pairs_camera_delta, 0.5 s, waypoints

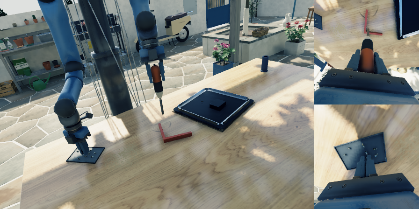R -320 205 864, 15 86 49, 94 3 -34, 7. L 0 -104 791, 19 96 20, 98 -20 2, 39. Base. Camera 1342, -16 -86 -49

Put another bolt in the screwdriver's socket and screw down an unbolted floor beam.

R: position x=-1 y=-5 z=-2 rotation rx=-0.2 ry=-0.2 rz=-0.6 grip=+2 | L: position x=+0 y=-1 z=+0 grip=-10 | base forward=+0 left=+0 turn_left=+0.0
